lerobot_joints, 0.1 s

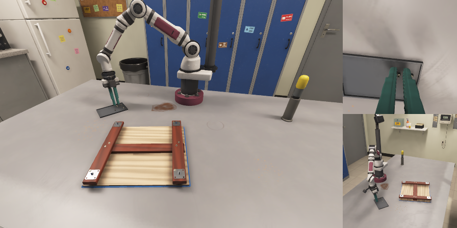R joints 67 49 93 -3 50 -140, 190 -382 24, 8 11 -99, -78 62 0, 10. Camera 867 158 434, -81 -26 -52, -29 96 -2
{"j1.pos": 67.4, "j2.pos": 48.7, "j3.pos": 93.0, "j4.pos": -2.8, "j5.pos": 49.6, "j6.pos": -139.6, "grip.pos": 12}

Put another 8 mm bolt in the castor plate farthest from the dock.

{"j1.pos": 67.2, "j2.pos": 49.2, "j3.pos": 92.9, "j4.pos": -2.5, "j5.pos": 49.0, "j6.pos": -139.5, "grip.pos": 12}
